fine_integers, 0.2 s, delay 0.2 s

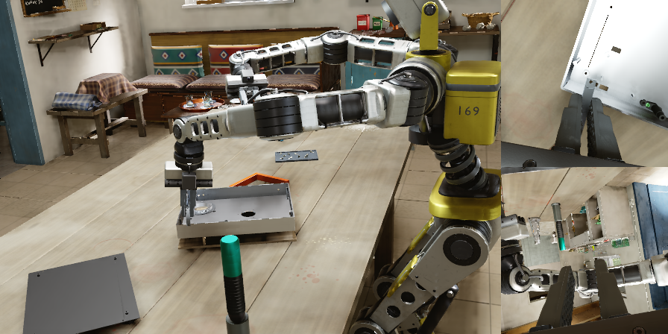R 466 107 294, -54 75 -38, -80 -60 -6, 22. L 525 371 101, 14 2 -99, -82 -56 -13, 8. Base. Camera -192 1366 647, 45 -83 -34, -89 -45 -7
46605,10692,29436,-20226,9587,13166,2208,52495,37134,10057,-26945,14356,-1737,794,0,0,0

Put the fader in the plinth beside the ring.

46562,10635,29408,-20225,9589,13171,2208,56628,30458,8426,-25779,15708,-2223,9,0,-3,-1
